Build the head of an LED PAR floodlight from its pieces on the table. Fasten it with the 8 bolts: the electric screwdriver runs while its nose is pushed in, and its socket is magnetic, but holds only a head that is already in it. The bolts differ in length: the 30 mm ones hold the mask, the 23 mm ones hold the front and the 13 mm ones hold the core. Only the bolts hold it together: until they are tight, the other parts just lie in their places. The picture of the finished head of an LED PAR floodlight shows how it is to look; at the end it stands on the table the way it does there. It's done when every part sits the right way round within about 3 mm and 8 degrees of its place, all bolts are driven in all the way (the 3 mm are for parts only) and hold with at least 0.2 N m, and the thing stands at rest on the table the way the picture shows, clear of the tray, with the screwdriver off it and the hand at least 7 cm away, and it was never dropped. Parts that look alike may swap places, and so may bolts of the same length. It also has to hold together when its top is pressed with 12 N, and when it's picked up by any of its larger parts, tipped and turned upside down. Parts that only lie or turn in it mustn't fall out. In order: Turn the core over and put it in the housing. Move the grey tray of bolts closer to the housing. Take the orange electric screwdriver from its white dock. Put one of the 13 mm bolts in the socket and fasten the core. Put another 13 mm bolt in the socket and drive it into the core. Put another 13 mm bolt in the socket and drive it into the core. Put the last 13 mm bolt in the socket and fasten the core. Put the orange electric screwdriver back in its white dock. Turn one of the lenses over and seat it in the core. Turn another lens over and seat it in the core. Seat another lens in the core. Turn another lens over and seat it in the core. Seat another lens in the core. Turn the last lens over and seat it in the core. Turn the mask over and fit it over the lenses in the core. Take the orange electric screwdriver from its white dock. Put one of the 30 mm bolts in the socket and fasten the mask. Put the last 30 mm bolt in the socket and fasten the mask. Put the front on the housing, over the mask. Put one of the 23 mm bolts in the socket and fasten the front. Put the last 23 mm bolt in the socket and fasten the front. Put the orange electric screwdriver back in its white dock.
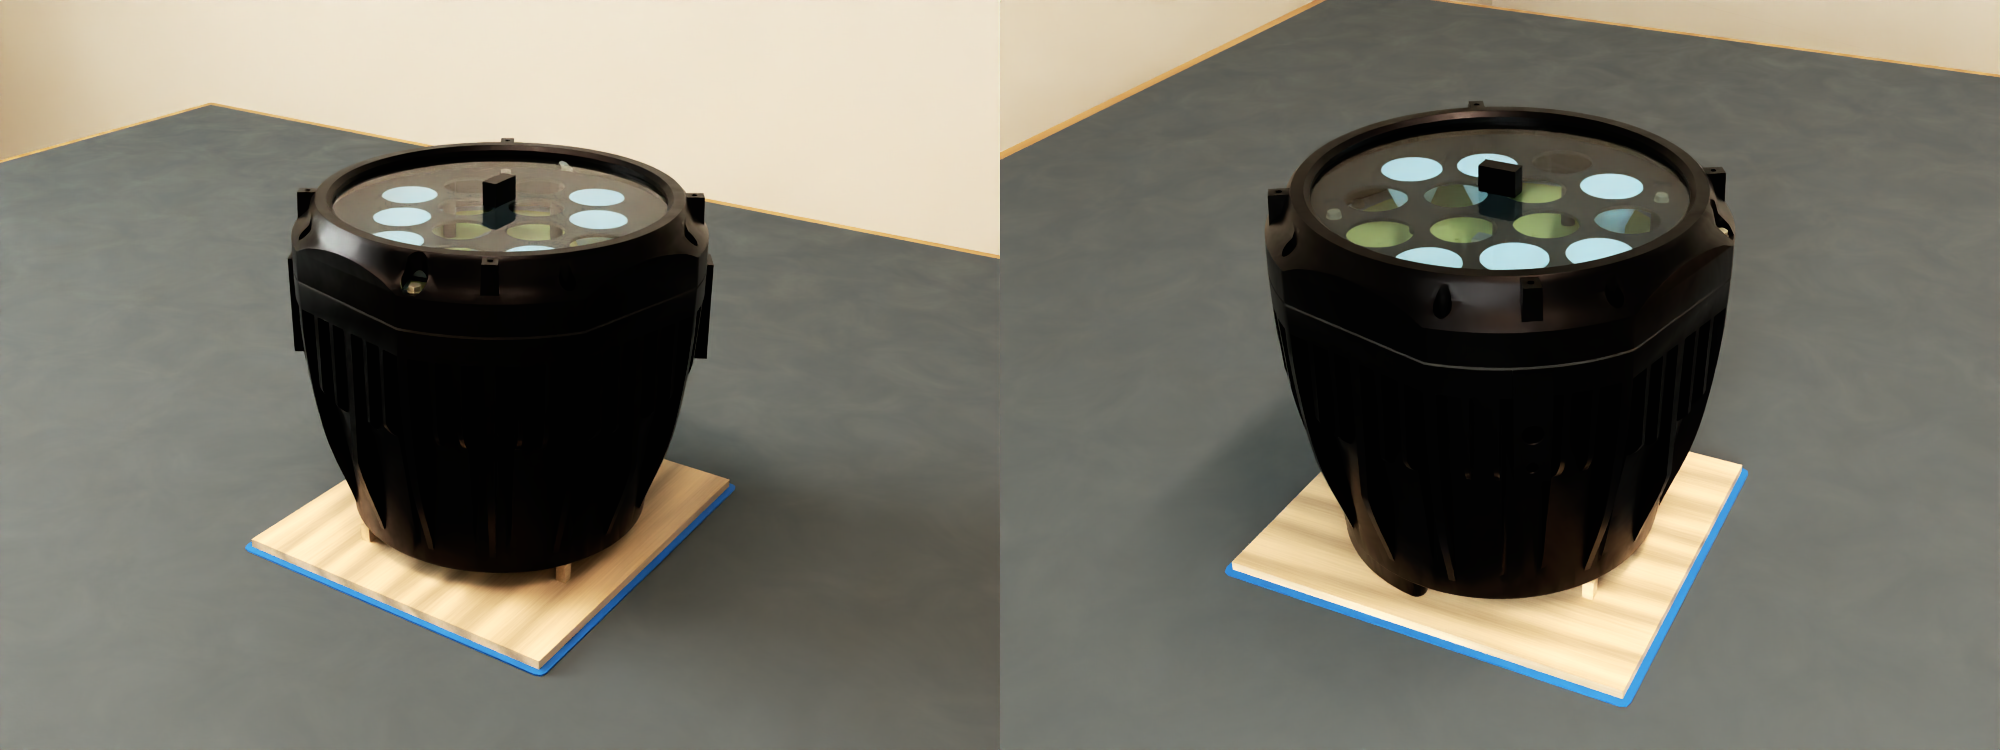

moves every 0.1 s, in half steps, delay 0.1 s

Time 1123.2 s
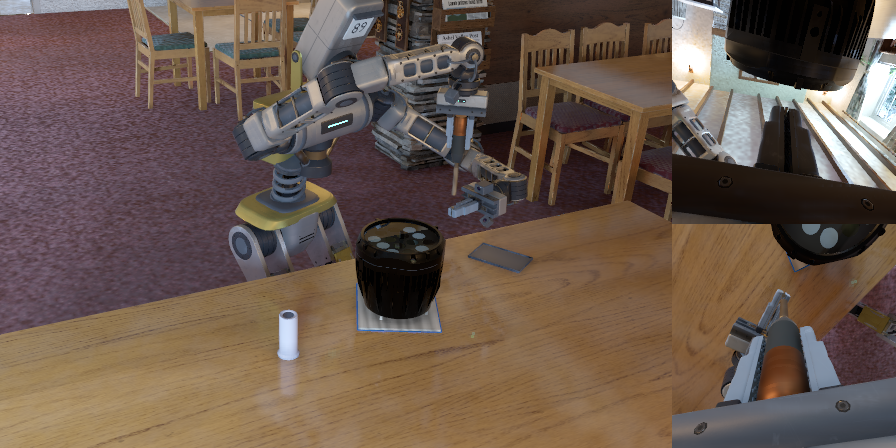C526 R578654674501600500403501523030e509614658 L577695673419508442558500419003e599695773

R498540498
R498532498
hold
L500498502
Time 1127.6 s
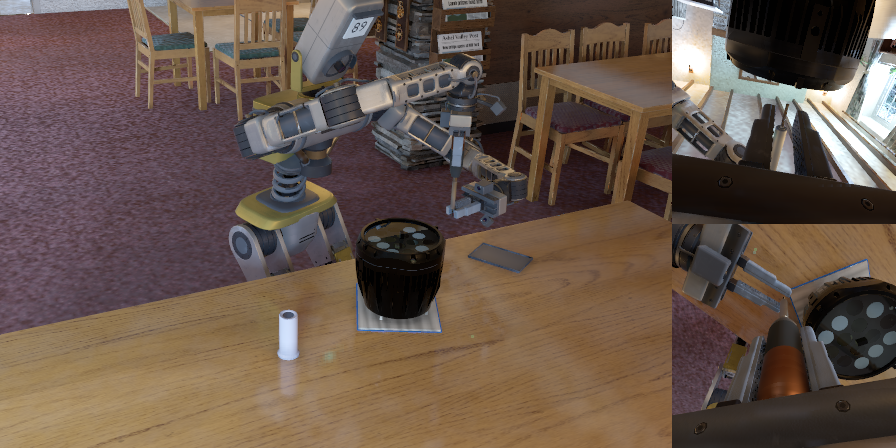C526 R578663673500600501484501401030e510623651 L577695673419508442558500419016e599694773

hold
hold
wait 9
R500496500
R500492500
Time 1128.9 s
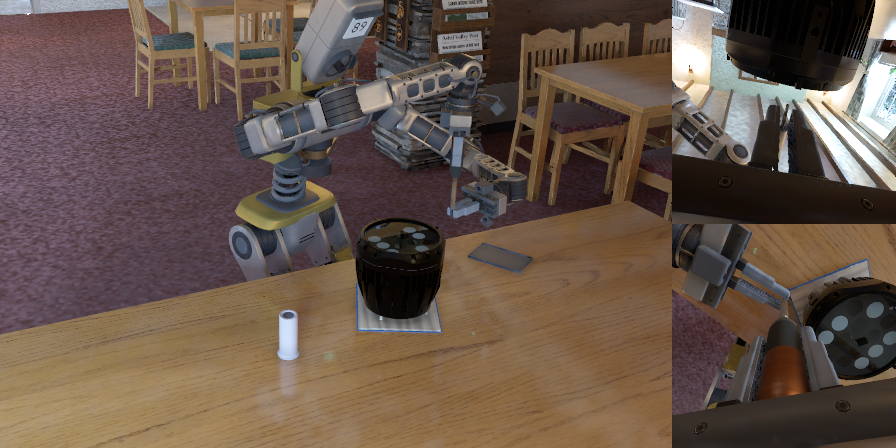C526 R578662673500600501483501401030e510623651 L577695673419508442558500419009e599695773

R500486500 L506500503
R498482502 L511498508
R489474502 L517498515
R480466500 L523496521500502498505
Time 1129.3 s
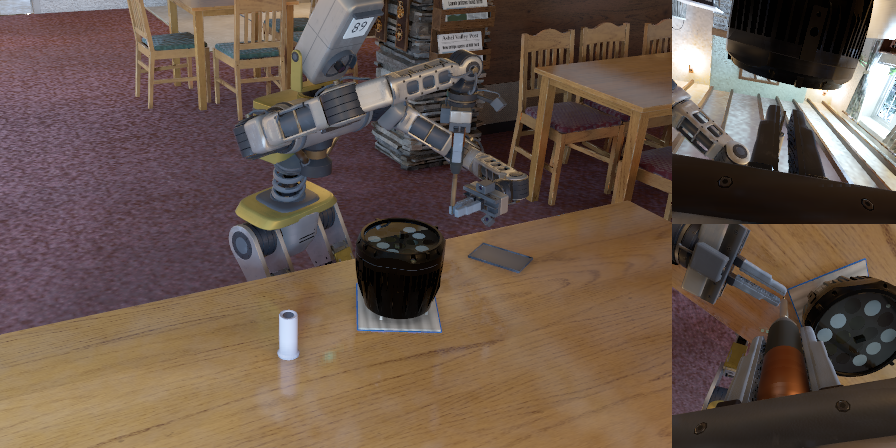C526 R577659673500600501484501401030e510622651 L580695675419508442558500419009e599694774

R465462500 L527496529500506492500
R449464499 L529494538499512484500
R431470499e445476467 L528496546497520473500
R417478499 L527496554496526465500
